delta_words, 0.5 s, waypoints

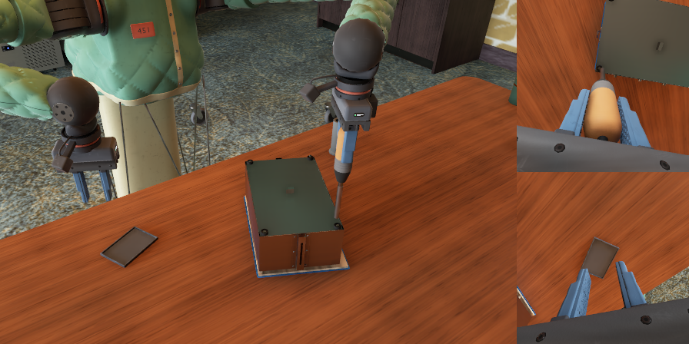R -326 581 766, 0 100 1, -99 1 -10, 34. L 167 484 779, -1 100 0, -7 0 100, 35. Camera 791, 0 57 82, 100 0 0

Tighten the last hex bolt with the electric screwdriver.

R away 1 L left 29 up 32 away 177 tipaway 0 close 10
